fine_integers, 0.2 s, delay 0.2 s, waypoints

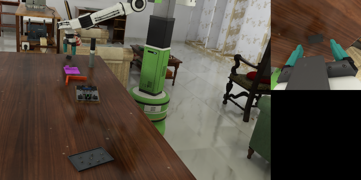R 445 -523 58, -5 0 -100, 2 -100 0, 88. Base. Camera 1956 1092 629, -79 -49 -36, -56 82 13
44533,-52328,5770,-31365,-390,851,8834,0,0,0

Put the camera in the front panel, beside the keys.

44834,-52330,5868,-31056,-395,5023,8834,-35,-53,1
